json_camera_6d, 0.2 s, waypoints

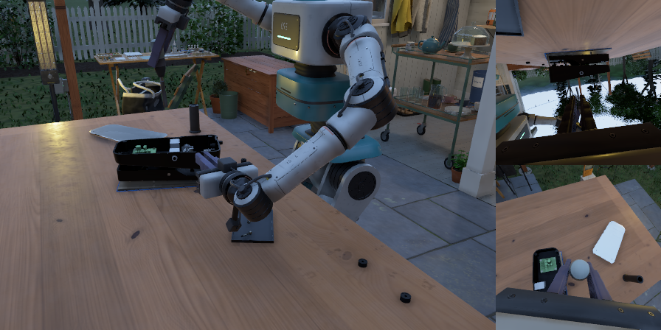R -275 -311 1245, -44 78 45, 17 -42 89, 37. L -109 -16 1022, -46 -34 82, -89 18 -43, 10. Base. Camera 1282, 0 -92 -38
{"right": {"position": [-0.275, -0.311, 1.245], "rotation": [-0.884, -0.465, -0.051, 0.169, -0.419, 0.892], "gripper": 0.037}, "left": {"position": [-0.109, -0.016, 1.022], "rotation": [0.000, 0.923, 0.385, -0.886, 0.178, -0.428], "gripper": 0.010}, "base": [0.000, 0.000, 0.000]}

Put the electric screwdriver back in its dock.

{"right": {"position": [-0.261, -0.344, 1.288], "rotation": [-0.834, -0.537, 0.126, 0.393, -0.418, 0.819], "gripper": 0.027}, "left": {"position": [-0.109, -0.017, 1.022], "rotation": [0.000, 0.923, 0.384, -0.886, 0.178, -0.428], "gripper": 0.010}, "base": [0.000, 0.000, 0.000]}
